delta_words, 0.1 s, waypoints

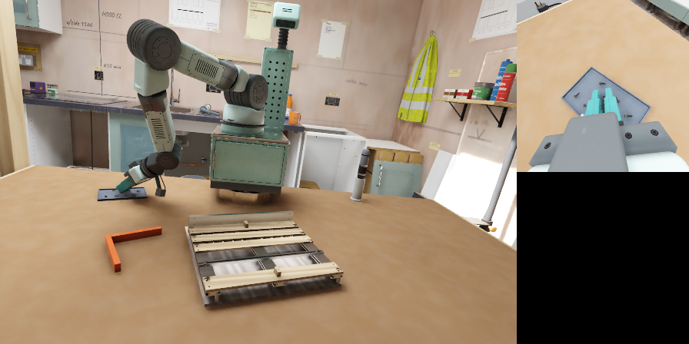R -417 375 957, -73 64 22, 29 0 96, 11. Camera 1160, 3 27 96, 99 -11 0

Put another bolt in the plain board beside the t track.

R down 1 tipright 1
